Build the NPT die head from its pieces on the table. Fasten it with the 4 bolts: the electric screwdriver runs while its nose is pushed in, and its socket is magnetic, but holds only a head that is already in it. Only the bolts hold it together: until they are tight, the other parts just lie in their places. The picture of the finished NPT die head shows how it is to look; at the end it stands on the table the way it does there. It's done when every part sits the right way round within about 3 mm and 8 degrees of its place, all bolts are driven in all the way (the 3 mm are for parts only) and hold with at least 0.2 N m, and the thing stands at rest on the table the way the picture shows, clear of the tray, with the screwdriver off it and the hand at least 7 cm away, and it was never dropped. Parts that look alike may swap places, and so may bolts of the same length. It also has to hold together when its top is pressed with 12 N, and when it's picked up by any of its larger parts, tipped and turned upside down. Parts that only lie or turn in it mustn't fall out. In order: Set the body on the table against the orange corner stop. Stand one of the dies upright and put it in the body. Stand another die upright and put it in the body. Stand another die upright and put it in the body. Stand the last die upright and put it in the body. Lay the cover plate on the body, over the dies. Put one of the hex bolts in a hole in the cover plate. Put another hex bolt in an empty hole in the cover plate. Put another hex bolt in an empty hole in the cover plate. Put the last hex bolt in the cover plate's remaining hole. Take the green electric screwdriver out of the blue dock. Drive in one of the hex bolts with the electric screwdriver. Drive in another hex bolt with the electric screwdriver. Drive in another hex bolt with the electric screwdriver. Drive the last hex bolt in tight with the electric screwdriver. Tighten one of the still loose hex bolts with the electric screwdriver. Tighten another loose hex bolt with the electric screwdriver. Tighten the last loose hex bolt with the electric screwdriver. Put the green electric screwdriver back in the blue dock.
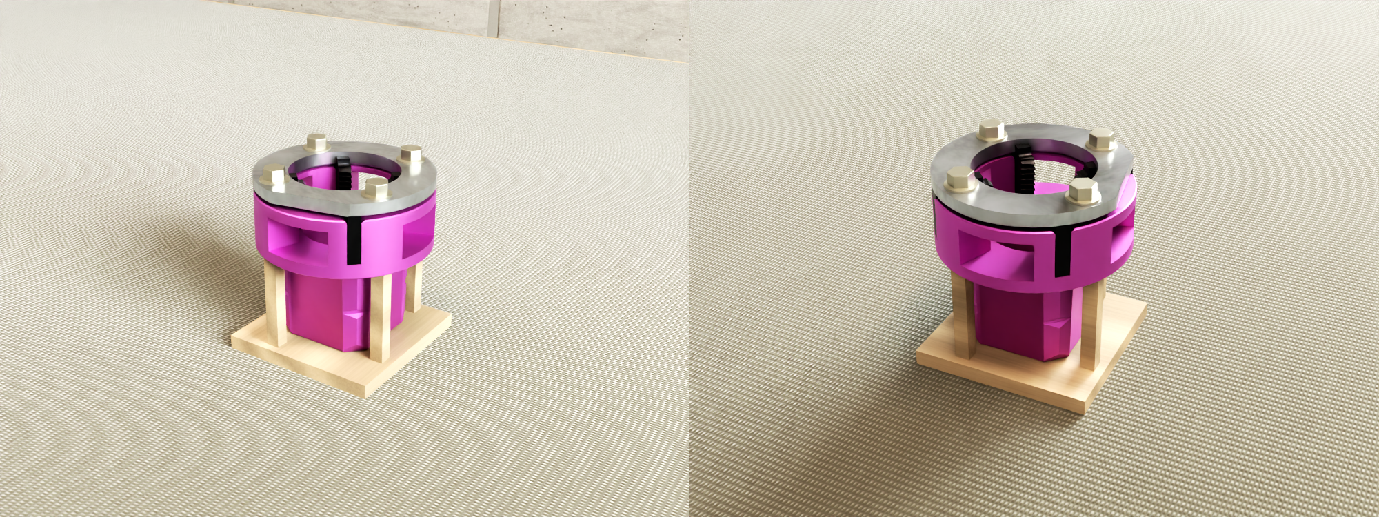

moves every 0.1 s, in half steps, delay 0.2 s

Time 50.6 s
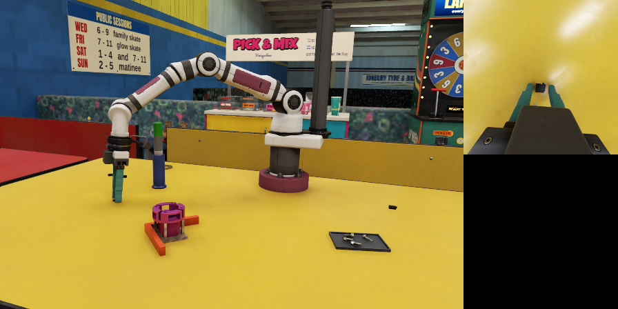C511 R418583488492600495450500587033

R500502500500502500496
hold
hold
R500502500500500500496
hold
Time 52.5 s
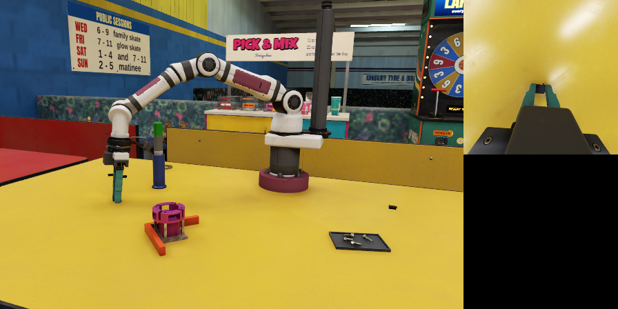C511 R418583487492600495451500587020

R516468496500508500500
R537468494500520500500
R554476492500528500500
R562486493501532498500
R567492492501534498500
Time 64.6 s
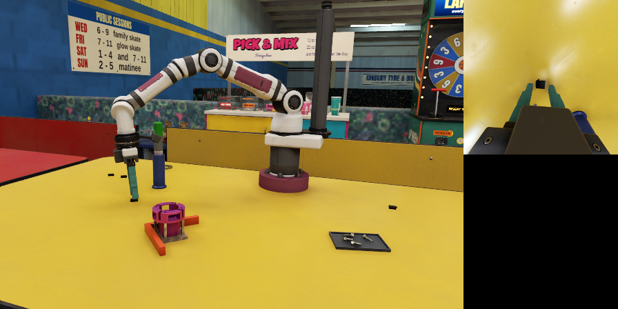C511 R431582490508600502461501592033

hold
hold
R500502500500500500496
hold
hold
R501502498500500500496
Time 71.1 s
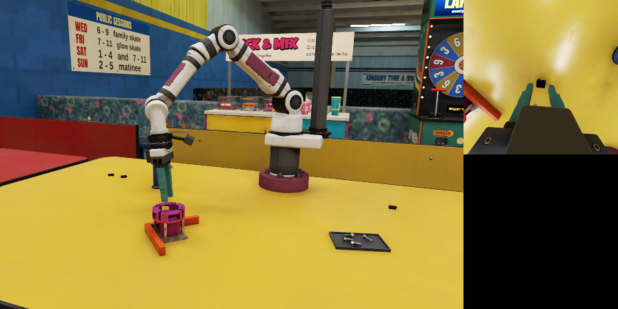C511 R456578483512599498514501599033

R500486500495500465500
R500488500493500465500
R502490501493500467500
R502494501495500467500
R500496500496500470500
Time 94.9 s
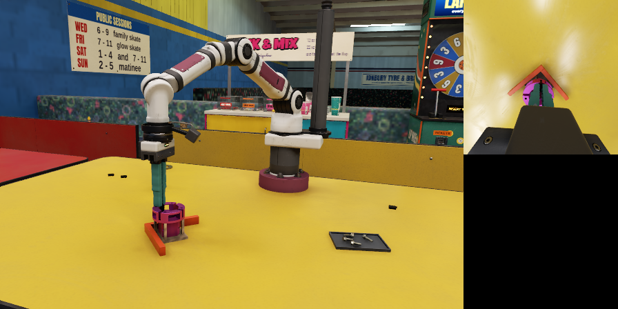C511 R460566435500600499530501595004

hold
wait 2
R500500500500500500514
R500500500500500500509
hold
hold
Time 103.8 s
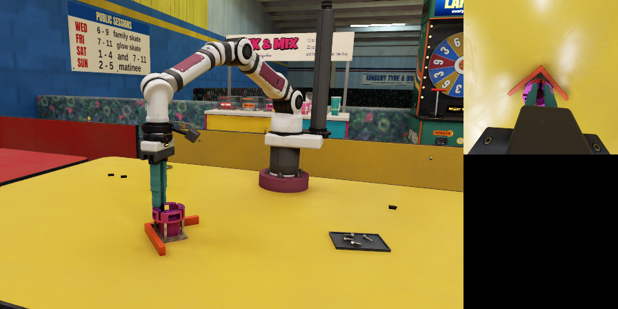C511 R460566435500600499530501595013

R443488563507518506505
R433500577507520506500
R429506582507522506503
R429508588509522507500
R433508591509522507503
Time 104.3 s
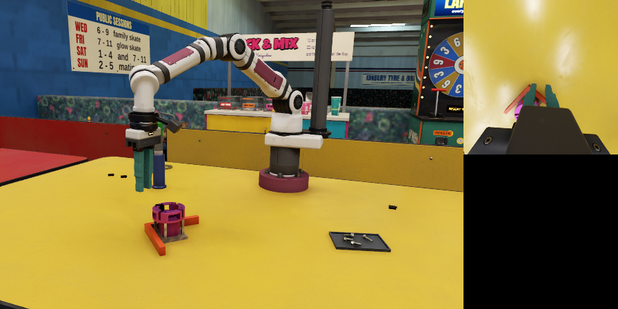C511 R446562451495600503543499590022

R438508595508522508500
R442508596508520508500
R444508596508520508500
R447510599509522507505
R451510600509522507500
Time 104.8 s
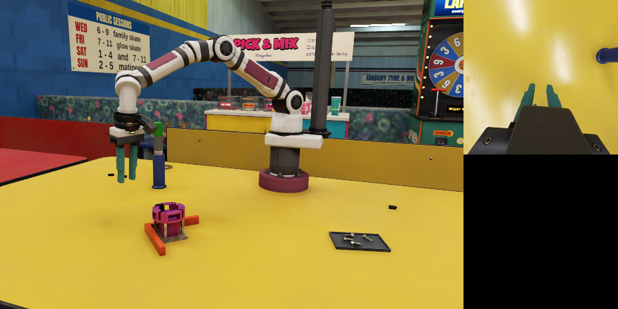C511 R429564476491599511561497579024

R452508603508522508503
R454508605508520508500
R458508605509520507500
R462508606509522507500
R466508607508522508500
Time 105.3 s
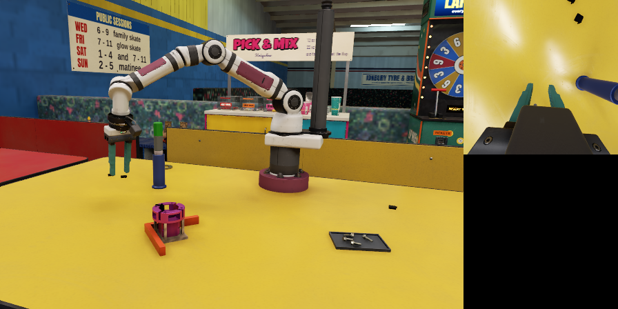C511 R415566504488597519576496565032

R467508609508522508500
R471508610508522508500
R476510608510522509500
R480512600510522507500
R485518589509520507500
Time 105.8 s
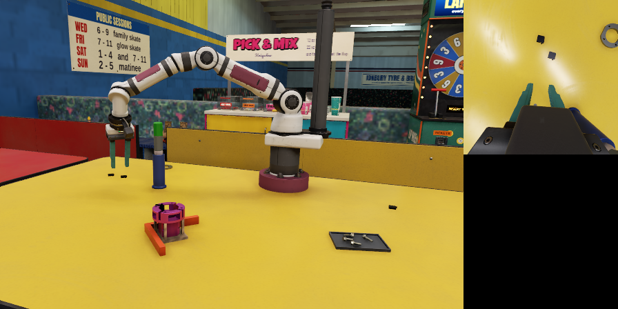C511 R407568534487595528588498548032

R488524573507516506500
R491532547505510505500
R494532521
R498520508502502501500
hold
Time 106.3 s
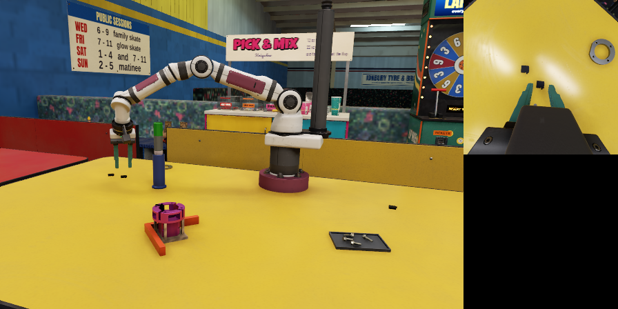C511 R403574553487593535594500535032

hold
hold
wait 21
R500502500
R499512502
R499524502
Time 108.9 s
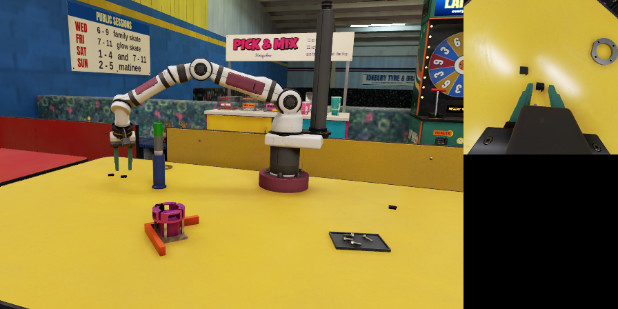C511 R403576554487593536594500534032

R499526502499502502500
R498526501
R498520499
R500510500
R500504500
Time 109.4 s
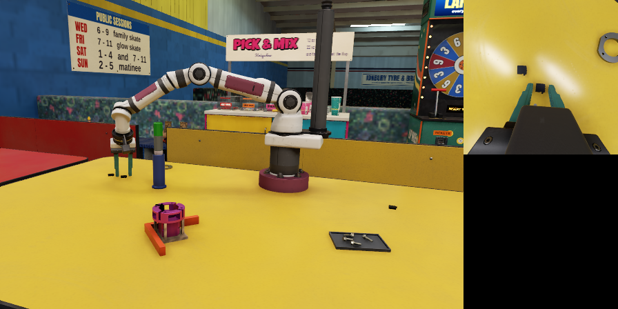C511 R403582554487593536594501533032

hold
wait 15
R500504500498500499496
hold
R500504500500500500500
R498504499500500500496
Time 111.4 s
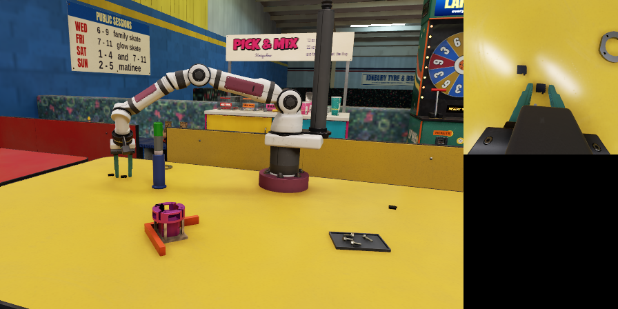C511 R403582554487593535594500533033

hold
R498504499499500502496
hold
R498504499499500502496
hold
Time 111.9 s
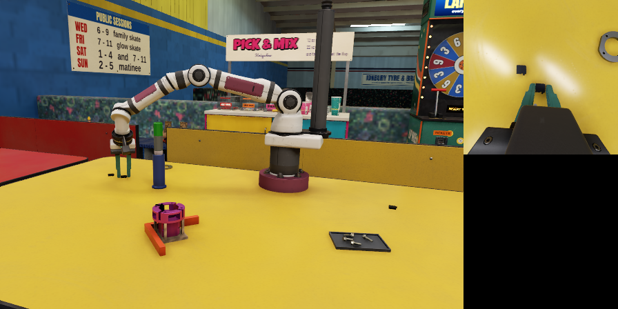C511 R403583554488593535594500533022

R498504499500500500496
hold
R498504499499500502505
hold
hold
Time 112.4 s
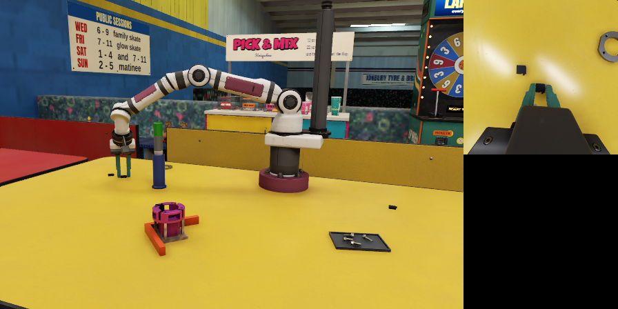C511 R403583554488593536595500532021

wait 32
R499498498
R502480494498500499500
R506462485495500496500
R516454459486498490500
R523456434479498486500
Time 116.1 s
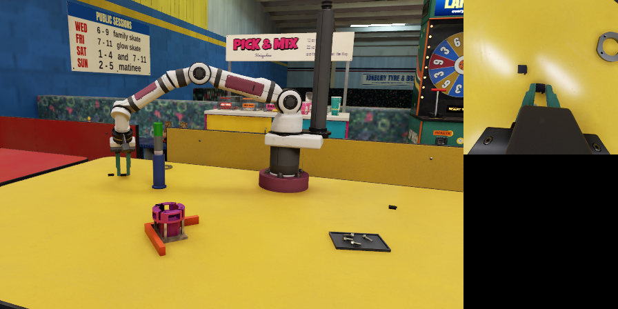C511 R403580553488593535595500533021

R527460418474496482500
R532462407470494481500
R536466400468492481500
R538470401468490481500
R542478404468486481500
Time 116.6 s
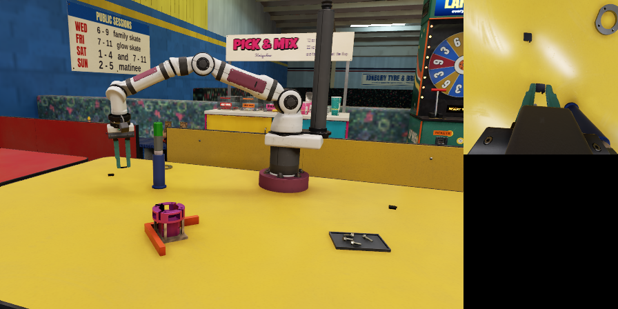C511 R410568533500599514593495537021

R546482409469484479500
R552486413471482479500
R557490416473482478500
R560494421473482478500
R563496422473480478500
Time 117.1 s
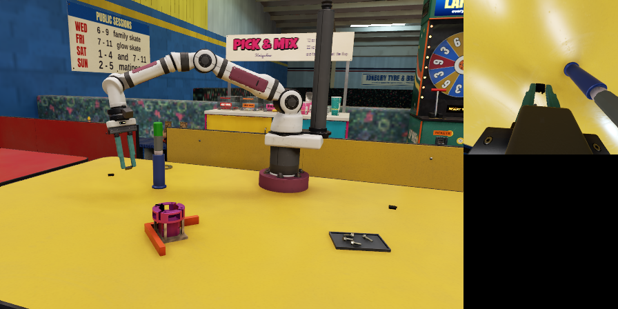C511 R423563508517598488585491552021

R566496427475480476500
R567496432475480476500
R568498436475478476500
R571500439475478476500
R572502445477480477500
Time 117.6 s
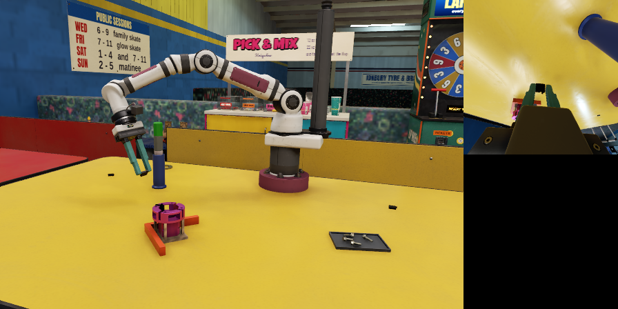C511 R442562486543586472569489571021

R568500451477482477500
R564500456475482476500
R563504460476480475500
R561508467478480475500
R559516475478480475500
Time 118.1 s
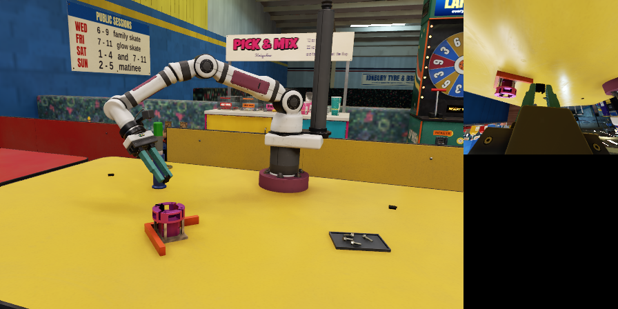C511 R459563474563570466555492583021

R558528487478480475500
R553540496480482476500
R548548501482484476500
R539552503485486479500
R523550500491492489500
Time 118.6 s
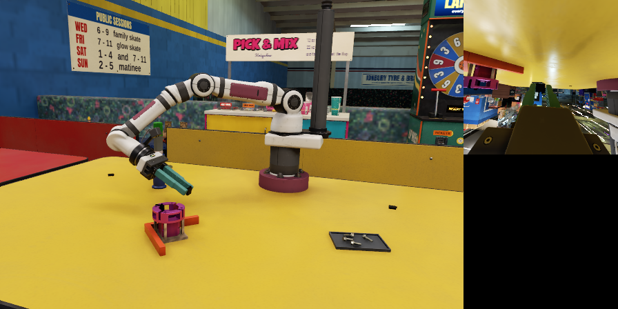C511 R475570469582546468537499593021

R508542500497498497500
R500528500
R498514499
R500506500
R499502502500500500515
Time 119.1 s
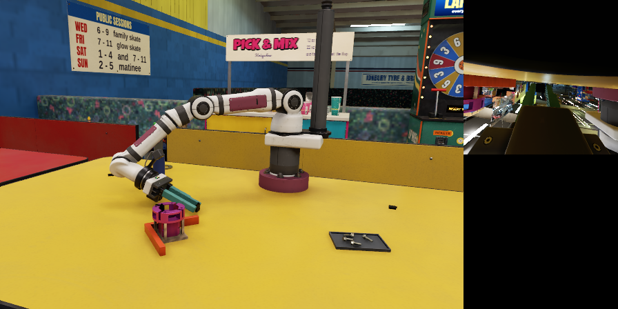C511 R479581469587538470532502595021

R499500502500500500510
R500500500
hold
hold
hold
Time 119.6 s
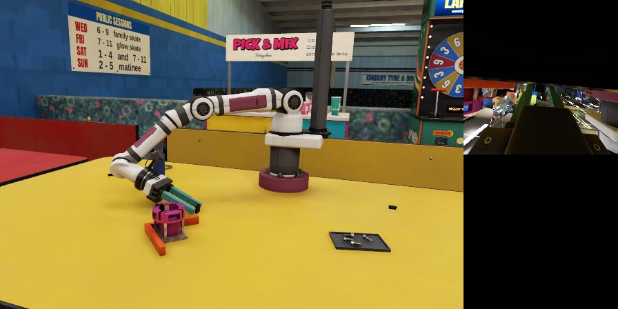C511 R479581469587538470532502595031

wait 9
R498498499
R489486503499498502500
R481474509499496504503
R486464513497488510500
R498462514495480517496
R508464515493474523500
R512470516493472525491
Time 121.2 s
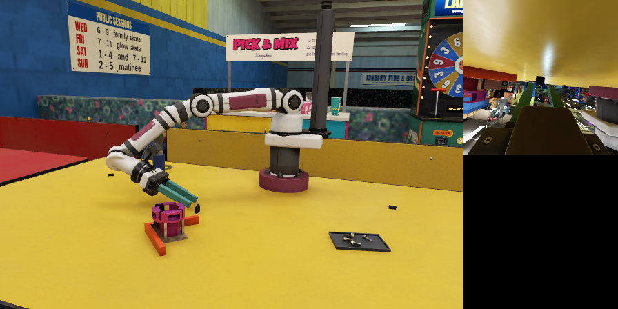C511 R476576471587541473528504596034

R515478515493470523500
R513486512493470523500
R511492511491470524500
R507494510492472523497
R506494508492472523507
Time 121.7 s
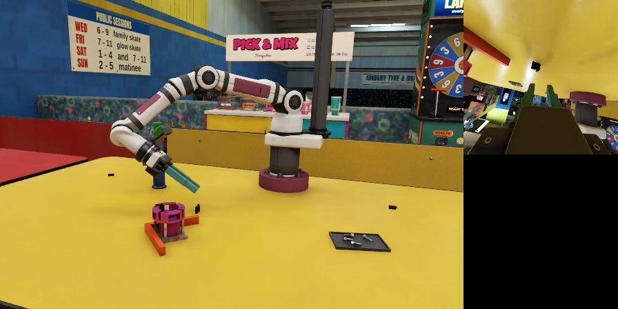C511 R479569475580559491501514599025

R504496507491470524500
R502498507492470523500
R501498504492472523497
R499496502490472522500
R498496501490472522495
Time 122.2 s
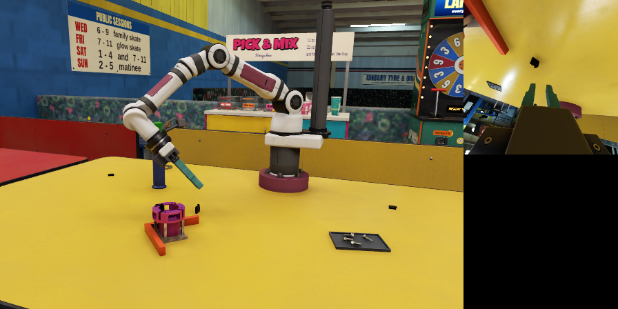C511 R480568477565576505470519594022

R496498499490472522500
R497498497490470522500
R497498497490470522500
R497498495488472521500
R496498493488472521500
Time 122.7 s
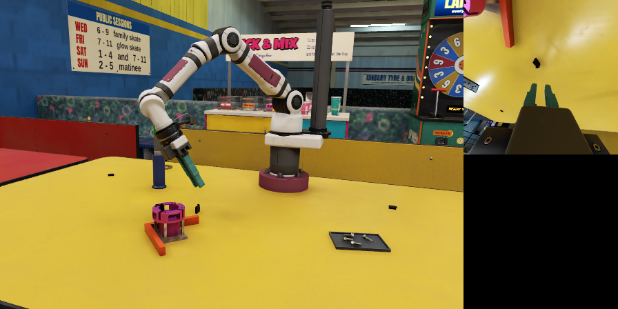C511 R480567477545589511442519579017

R496500491488472520500
R497502489488472520500
R497504487488472521500
R498508485488472521500
R499514481488472520500
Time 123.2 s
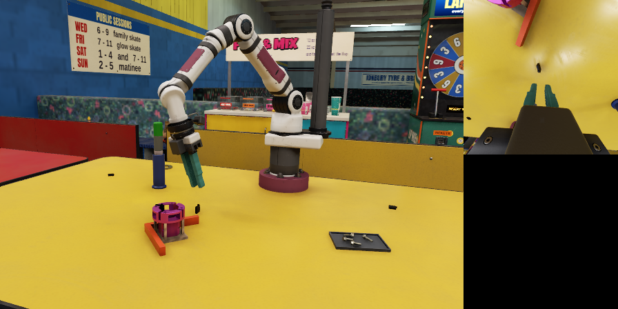C511 R479567475523597510420513558017

R500520479486474519500
R501524482487476517500
R501526488492484512500
R502524492496492507500
R501516496497496503500
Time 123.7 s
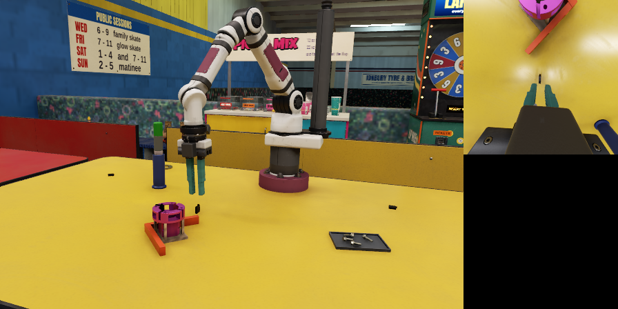C511 R479572470503600501406502535017

hold
hold
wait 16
R500502500
R500510500500498500500
R501520502
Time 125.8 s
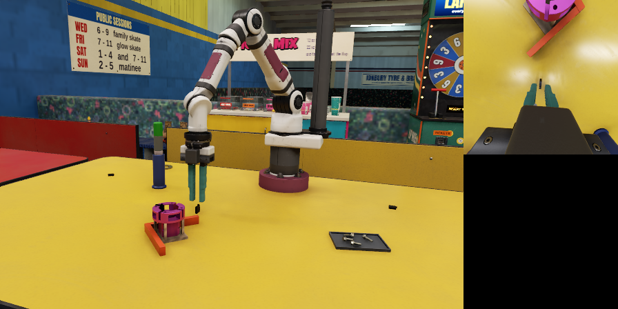C511 R479575469500600499405500531017

R501520502500498500500
R500514500
hold
hold
R500500500500500500493
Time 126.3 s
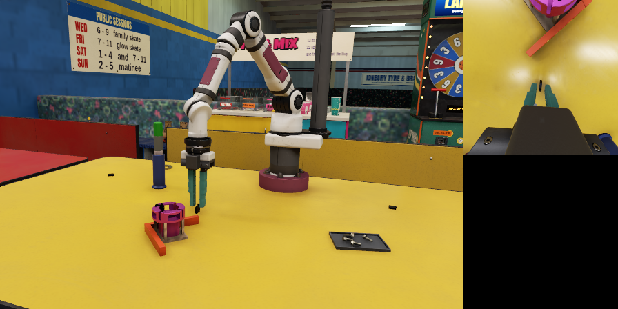C511 R479579469500600499405500530017

hold
hold
R500500500500500500496
R500500500500500500497
R500500500500500500497
hold
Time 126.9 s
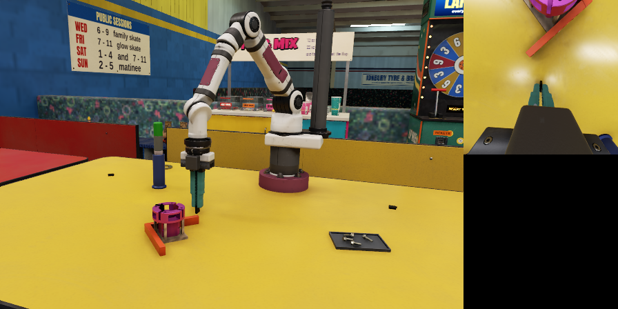C511 R479579469500600499405500530005

hold
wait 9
R500496500
R500480500
R497460495
R487446480
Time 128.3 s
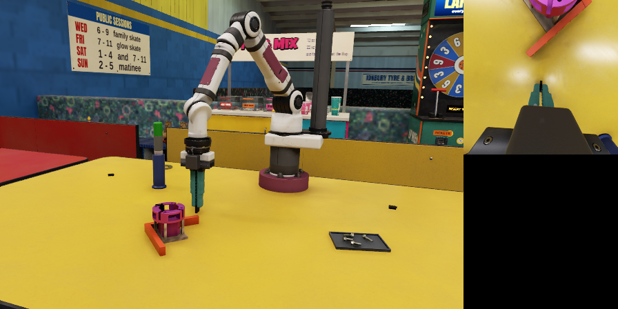C511 R479578469500600499405500530005

R474442459501498498500
R464444442502496499500
R460448428
R460452420
R460458412
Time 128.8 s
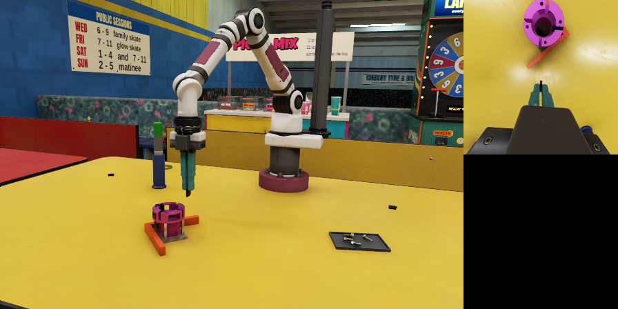C511 R473564459500600501404500528005

R467472410498500501500
R475488412
R484506418496502501500
R489520428
R496526449
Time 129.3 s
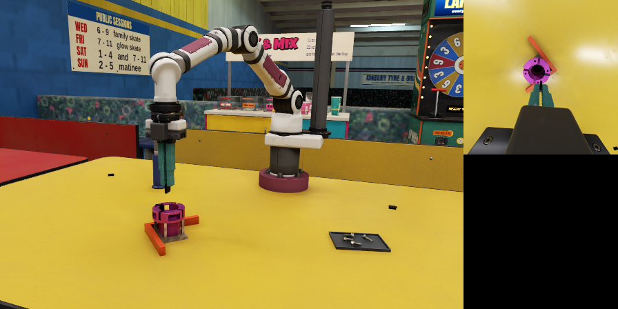C511 R465556436501600501404500528005

R499528473
R499520487498502501500
hold
hold
hold
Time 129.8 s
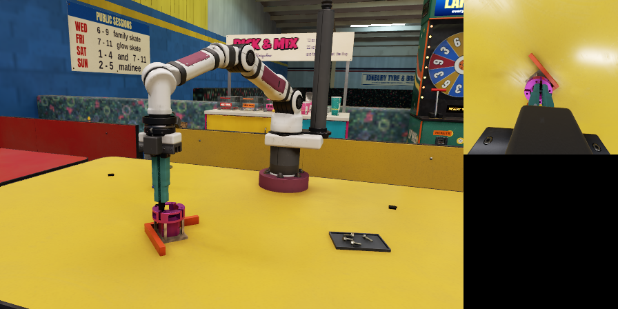C511 R464561426500600499405500530005

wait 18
R502504501
R502508499
R501510498
R501512498
R500514500
R500516500
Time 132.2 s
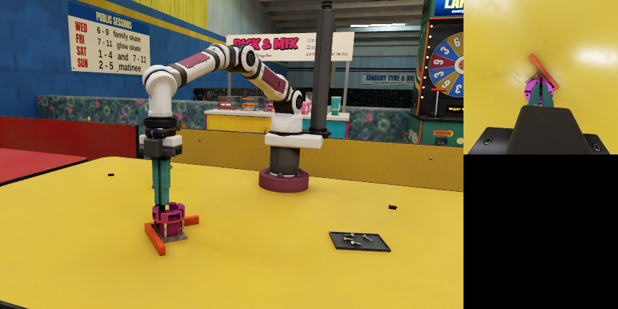C511 R464563426500600499405500530005

R500512500
R500506500
R500504500
R500504500
hold
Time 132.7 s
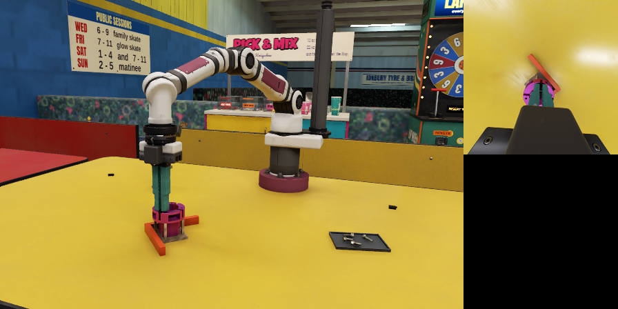C511 R464566426500600499405500530005

hold
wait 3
R500500500500500500514
R500500500500500500509
hold
hold
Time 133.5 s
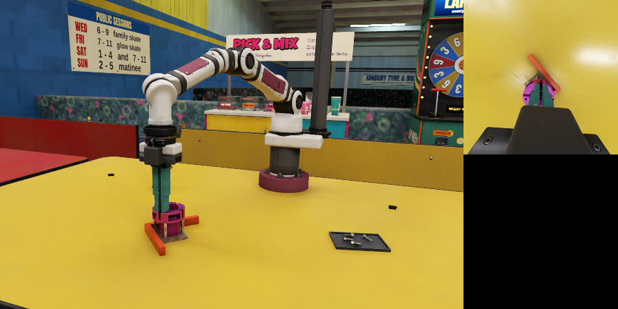C511 R464566426500600499405500530006

hold
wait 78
R495490503
R490474507498500499505
R472474519496504499500
R447486535494510500500
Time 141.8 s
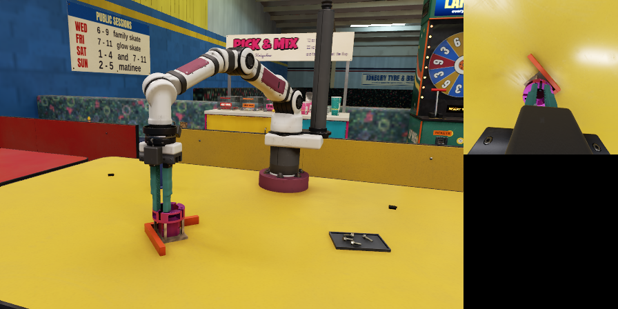C511 R464566426500600499405500530014

R429496546494514500500
R420504554492514500500
R421508561491514502500
R421508565491516502504
R423508568491518504500
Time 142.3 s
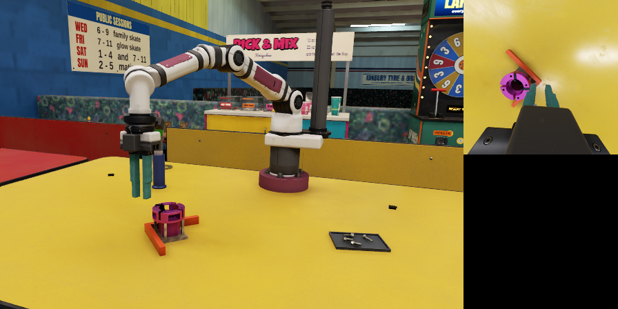C511 R446563438500600492408503540019

R427508573493516504500
R428508577493516504500
R432508579492518506505
R436508580494518507500
R437506582494516507500
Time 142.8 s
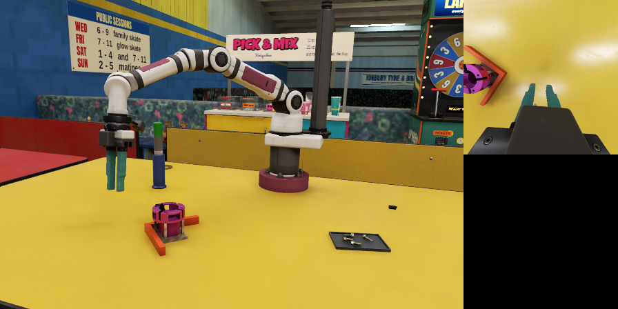C511 R428564456497599485415505552023

R441506585494516507500
R444508588494518507504
R447506591494518507500
R451504592496518507500
R454504595496518507500
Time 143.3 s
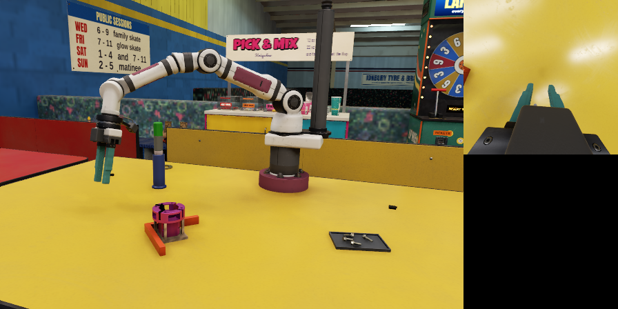C511 R409567482488597478425505566032

R456504596496518507500
R460506597498518508500
R464506598498518508505
R470504600498518508500
R473502603500518508500
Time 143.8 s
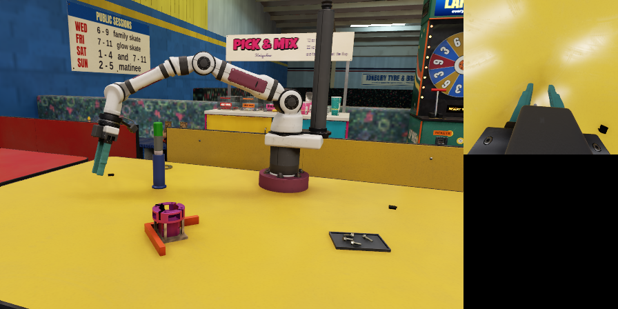C511 R398568506479595477436504576032

R477502604500518508500
R484504601500518508497
R488506601500518508500
R491506599500518508500
R495510590500516506500
